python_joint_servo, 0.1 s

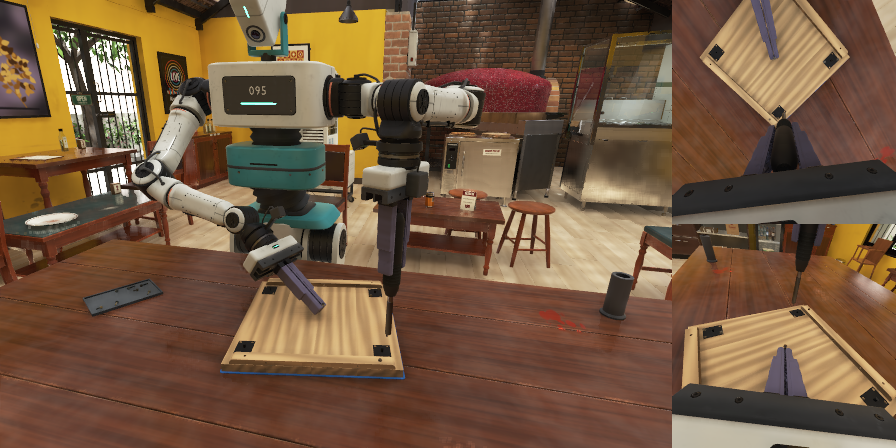R joints 48 3 -88 78 -145 27 17, 435 243 41, 29 77 -57, 94 -35 0, 2. L joints 82 60 -81 84 -94 92 -91, 503 397 185, 0 0 -100, -90 43 0, 30. Torso joints 390. Base. Camera 1078 443 440, -92 -23 -31, -24 97 1
right.servo_j([0.845, 0.057, -1.543, 1.363, -2.529, 0.471, 0.296])
right.gripper.move(0.002)
left.servo_j([1.437, 1.053, -1.415, 1.472, -1.636, 1.603, -1.597])
left.gripper.move(0.030)
torso.move(0.390)
base.move(0.000, 0.000, 0.000)

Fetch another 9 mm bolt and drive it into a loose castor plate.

right.servo_j([0.846, 0.056, -1.541, 1.366, -2.530, 0.474, 0.297])
right.gripper.move(0.000)
left.servo_j([1.437, 1.053, -1.415, 1.473, -1.636, 1.603, -1.596])
left.gripper.move(0.000)
